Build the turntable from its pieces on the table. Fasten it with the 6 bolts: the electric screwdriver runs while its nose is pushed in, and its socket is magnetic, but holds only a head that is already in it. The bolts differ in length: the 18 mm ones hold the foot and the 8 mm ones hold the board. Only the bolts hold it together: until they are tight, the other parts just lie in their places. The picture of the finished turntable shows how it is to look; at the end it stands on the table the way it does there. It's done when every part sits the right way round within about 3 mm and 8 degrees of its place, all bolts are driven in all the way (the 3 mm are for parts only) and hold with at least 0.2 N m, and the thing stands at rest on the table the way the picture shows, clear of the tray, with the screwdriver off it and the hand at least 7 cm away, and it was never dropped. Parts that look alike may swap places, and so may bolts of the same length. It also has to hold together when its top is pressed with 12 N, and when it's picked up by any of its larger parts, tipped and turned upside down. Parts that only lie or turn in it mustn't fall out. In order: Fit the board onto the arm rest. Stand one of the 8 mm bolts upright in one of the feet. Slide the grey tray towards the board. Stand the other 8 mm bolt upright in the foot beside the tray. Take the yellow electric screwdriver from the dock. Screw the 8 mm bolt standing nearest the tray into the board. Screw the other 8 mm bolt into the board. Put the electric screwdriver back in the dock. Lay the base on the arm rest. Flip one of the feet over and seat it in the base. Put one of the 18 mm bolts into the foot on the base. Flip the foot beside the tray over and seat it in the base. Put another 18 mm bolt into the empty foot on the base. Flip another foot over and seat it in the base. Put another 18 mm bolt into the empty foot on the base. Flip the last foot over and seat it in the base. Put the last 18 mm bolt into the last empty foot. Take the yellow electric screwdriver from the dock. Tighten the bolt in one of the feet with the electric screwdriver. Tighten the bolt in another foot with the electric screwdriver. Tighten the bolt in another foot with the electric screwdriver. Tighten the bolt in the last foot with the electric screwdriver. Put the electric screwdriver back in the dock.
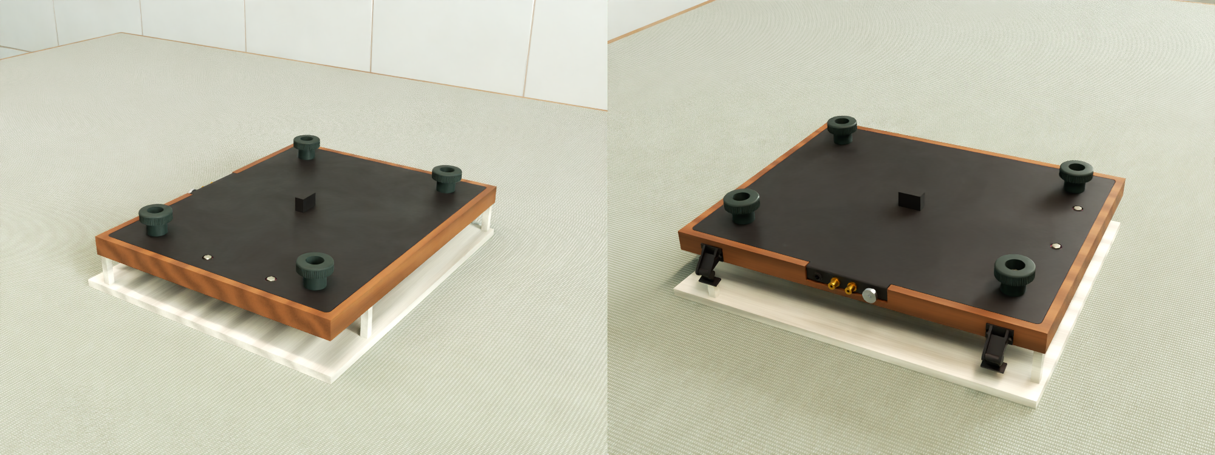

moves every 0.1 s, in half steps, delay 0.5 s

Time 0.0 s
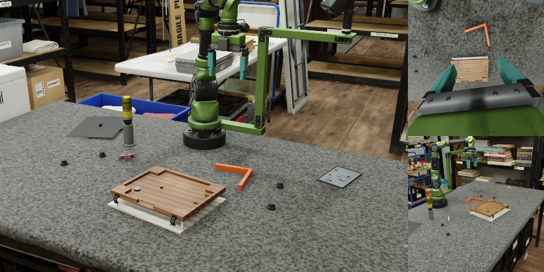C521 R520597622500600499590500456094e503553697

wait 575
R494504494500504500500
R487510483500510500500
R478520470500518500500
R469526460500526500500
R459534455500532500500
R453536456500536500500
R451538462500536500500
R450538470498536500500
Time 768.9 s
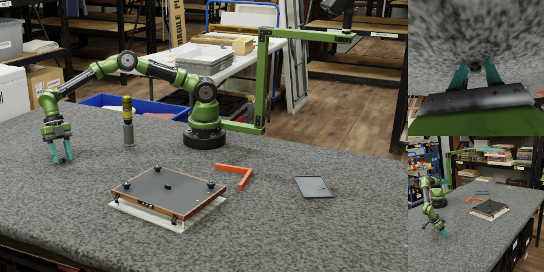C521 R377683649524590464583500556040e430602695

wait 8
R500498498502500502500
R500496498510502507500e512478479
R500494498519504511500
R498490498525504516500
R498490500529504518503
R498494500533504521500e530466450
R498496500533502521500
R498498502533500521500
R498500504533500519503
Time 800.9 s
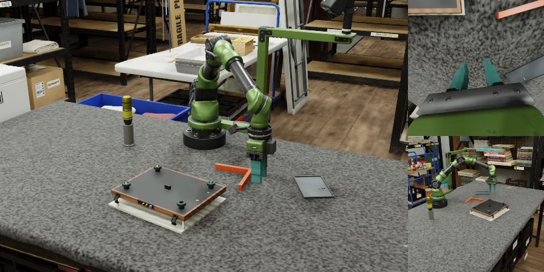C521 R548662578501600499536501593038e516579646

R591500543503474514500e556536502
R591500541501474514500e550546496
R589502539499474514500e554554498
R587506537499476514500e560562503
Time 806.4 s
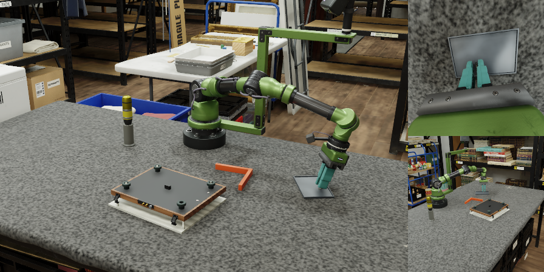C521 R595682602473596496486500599012e545609641

R500500500500500500488
hold
hold
hold
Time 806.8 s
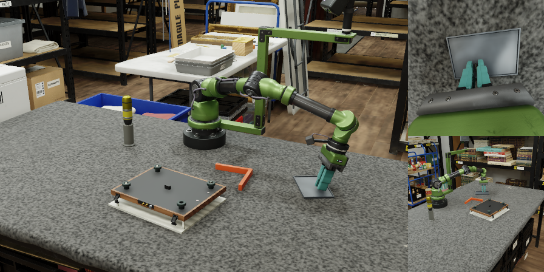C521 R595683602473596496486500599012e545609641

hold
hold
hold
hold
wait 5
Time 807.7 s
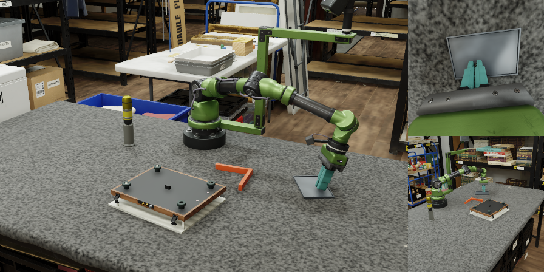C521 R595683602473596496486500599006e545609641

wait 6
R500496500500496500500
R500488500500490500500
R500484498500484500500
R498486496500474500500
R498492494500466500500
R498496494500464500500e482488495
R498500496500464500500
R498500496500462500500
R500500496500462500500
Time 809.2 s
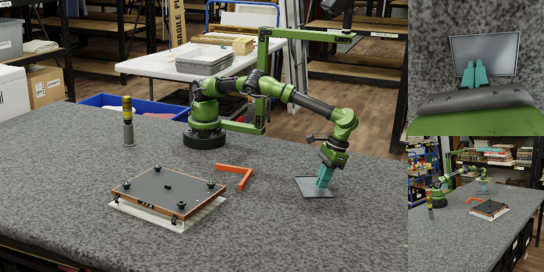C521 R595680601473596493477500597006e543606641

R500500496500464500500
R498500496500464500500
R498498496500464500500
R500498496500464500500
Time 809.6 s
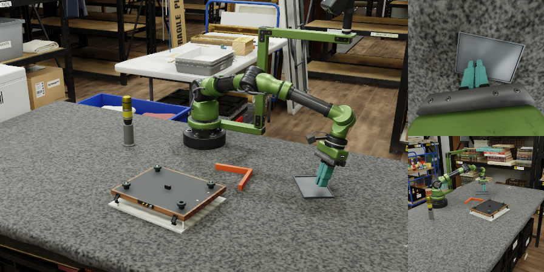C521 R595680600476596486452500588006e540603640

R500500498500464500500
R500500498500464500500e479494492
R502498498500464500500
R502500496500464498500
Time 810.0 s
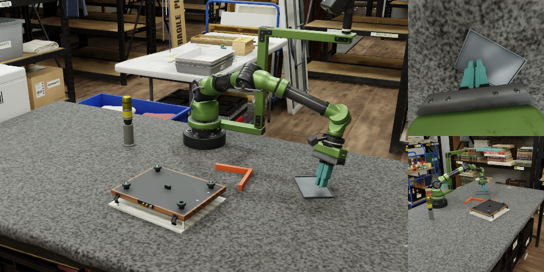C521 R595680600480596480430500571006e537600640

R502500496500462498500
R500500496500464500500
R500502498500466500500
R502506500500472500500
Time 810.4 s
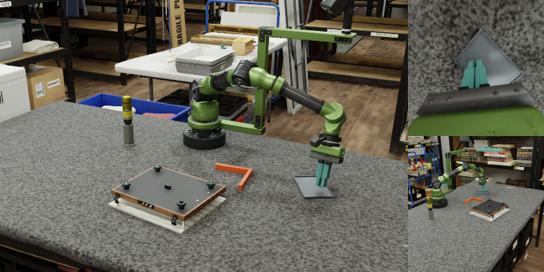C521 R595679599486596476413500550006e533599639

R502510500500482500500
R502514500500490500500
R500512500
R500508500
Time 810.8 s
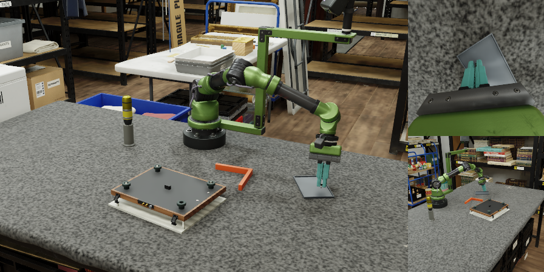C521 R595679598493596473403500525006e529597638

R500506500
R500504500500500500514
R500502500500500500507
hold
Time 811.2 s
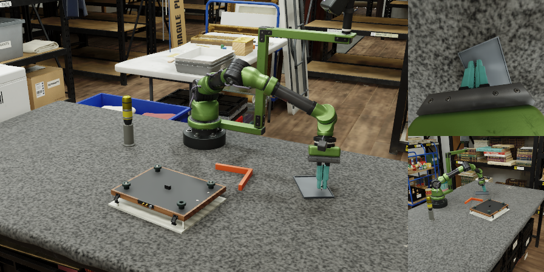C521 R595682598497596472401500512006e528598637

hold
hold
hold
hold
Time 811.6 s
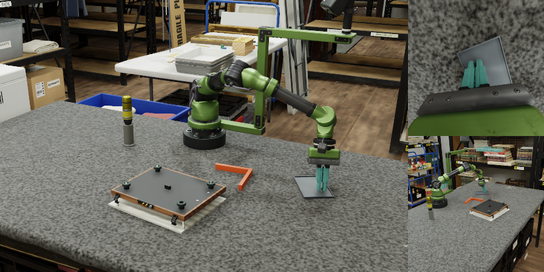C521 R595683598497596472401500512006e528598637

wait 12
R500500500
R500492502496500502500
R500482504490500501513
R501480508480500502500e503476514
R503482510470500504500
R503488514466500503500
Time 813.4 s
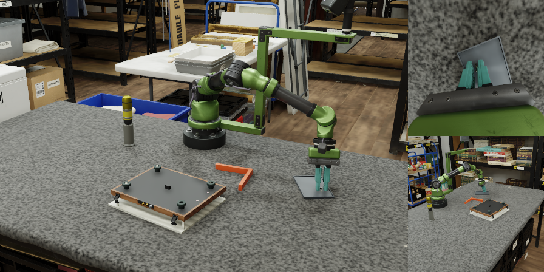C521 R595683598497596472401500512013e528598637

R503490516466500503500
R501492514465500505500
R501492514465500505500
R503492516465500505500e532496523
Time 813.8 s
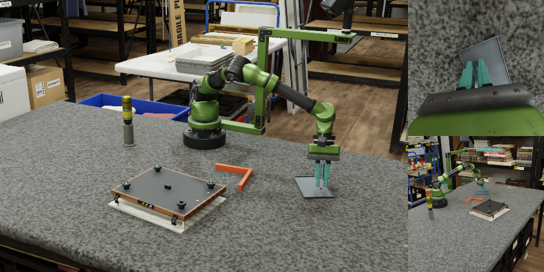C521 R596679600495591459401500512020e530594640

R503490516465500505500e531508514
R503492516466500503500e531514512
R503492516466500503500e533516513
R503494514470500504500e531518510
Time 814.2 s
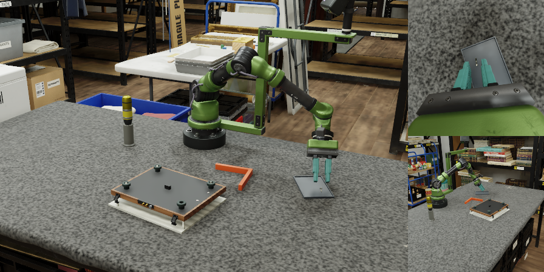C521 R596677603492577437401500512026e536589646

R503496510478500502500e524520506
R502498506484500503500e516516501
R502498506490500501500
R500498504494500502500e504510498
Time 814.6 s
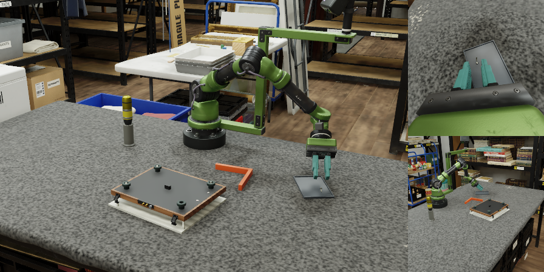C521 R597675607491559420401500512026e543591649

R500500502496500502500
Re499510492
R500500500498500500500
hold
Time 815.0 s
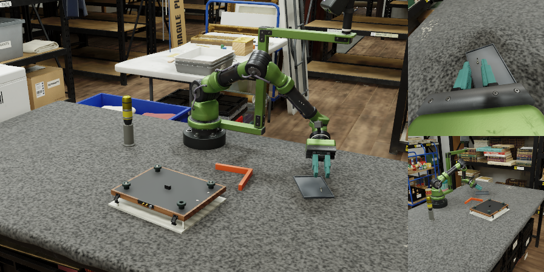C521 R597674608490547413401500512026e546594650

hold
hold
hold
hold
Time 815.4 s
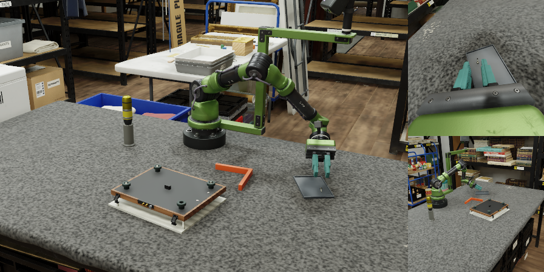C521 R597674609489545412401500512026e546596649

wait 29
R500500500500500500486
R497504488e495508490
R494510473
R493516465
R493518465
R494516473
R499516484
R501512492
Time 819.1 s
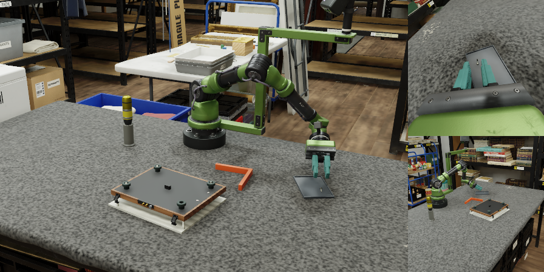C521 R597675606489545411401500512024e545597647

R500508496
R500506498
hold
hold
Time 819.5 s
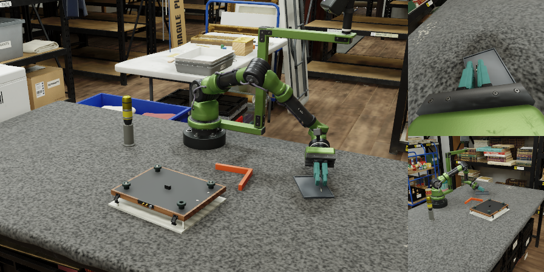C521 R595679600489545411401500512012e545600645

R500500500500500500488
hold
hold
hold
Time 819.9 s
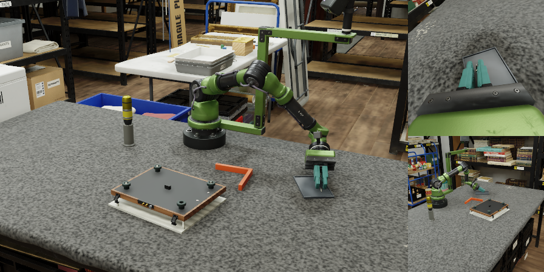C521 R596680600489545411401500512012e545601645

hold
hold
hold
hold
hold
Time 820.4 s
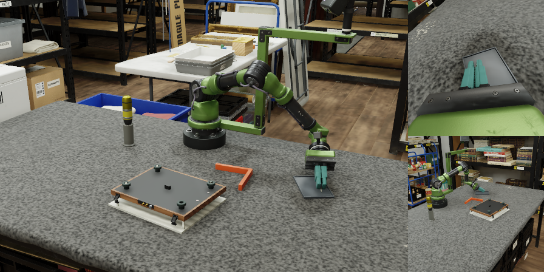C521 R596680600489545411401500512006e545601645

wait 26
R498488498
R496472498502502500500
R485460491506510498500e476476496
R469452484512520497500
R457454479516526497500
R452460476518530495500
R448464472519532493500
R448466472521534494500
R448472474519532491500e463492487
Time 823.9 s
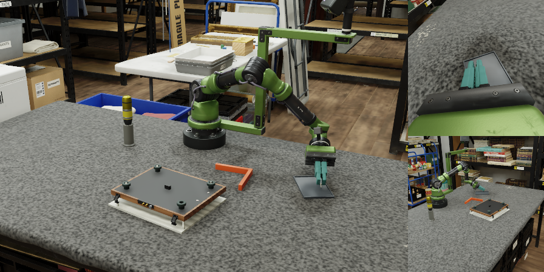C521 R593674598485548414401500517006e540596644

R446478472517532489500
R446482472517532489500
R448486472517532489500
R446490472517532487500
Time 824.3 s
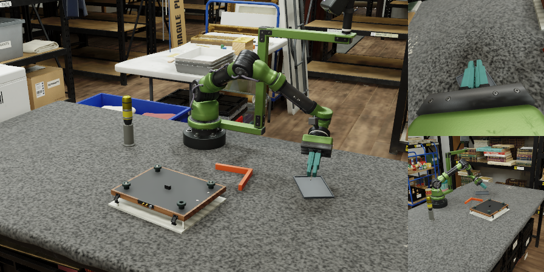C521 R583665593470560426408500538006e532591643

R446492472515532487500
R446492472515532485500
R444494474513532485500e459510483
R442494475511532483500
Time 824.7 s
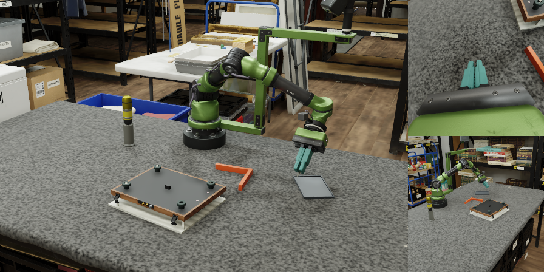C521 R571661587459572444419501559006e525590640

R444496478511532483500
R444496476511532483500
R442498474509532483500
R440500473508532481500
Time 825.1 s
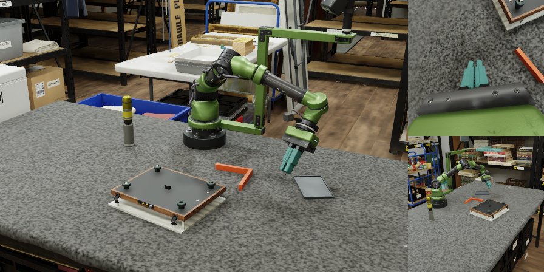C521 R559659581456582463436500577006e517591637

R442500474508530481500
R444500474506530480500
R444500476504532480500
R444502478504532480500e452518492
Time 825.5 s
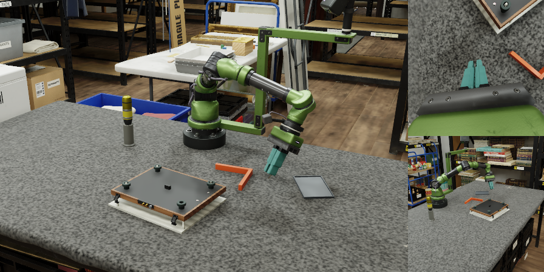C521 R549658577460589478453500589006e511592635

R442502477504532480500
R442502477502532480500
R444500476500532478500
R444500476498532478500
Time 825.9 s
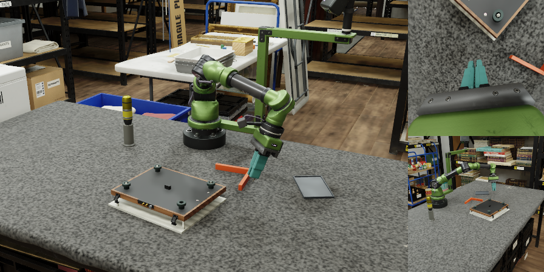C521 R536658571470595492475501597006e502594634

R446498478498532480500
R445498480496532480500
R441498479494532479500
R441496479493530481500
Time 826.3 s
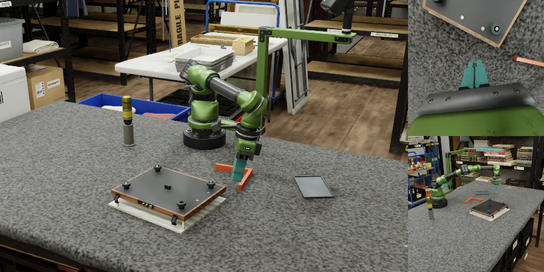C521 R522658566486599500502501600006e489598633

R443494480493530481500
R445494480491532481500e449516514
R445494480489532481500
R445494482489532481500
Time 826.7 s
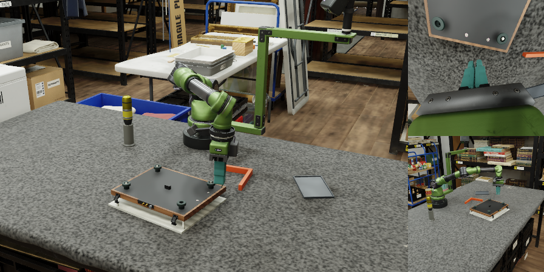C521 R510658561501600498526501596006e479600635

R447496482489532483500
R453502482489528485500
R461512485489524489500
R477520490492514493500
